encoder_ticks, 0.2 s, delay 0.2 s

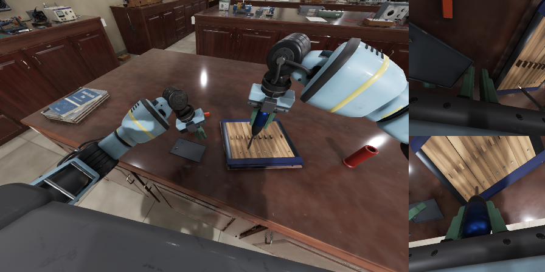R joints 118 22 -79 84 -92 100 -109, 560 -98 201, 0 0 -100, -17 -99 0, 35. L joints 80 24 -45 85 68 -90 62, 573 103 66, 3 -42 -90, 32 -85 41, 11. Torso joints 383. Base. Head 12 50. Camera 199 16 522, 63 13 -76, 20 -98 0
3389,2298,1147,3000,1002,3188,808,35,2954,2318,1537,3021,2821,1018,2756,11,383,0,0,2048,2180,2612

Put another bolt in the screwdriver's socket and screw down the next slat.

3385,2297,1145,2994,1002,3187,805,25,3021,2421,1410,3102,2812,926,2291,11,383,0,0,2048,2179,2612
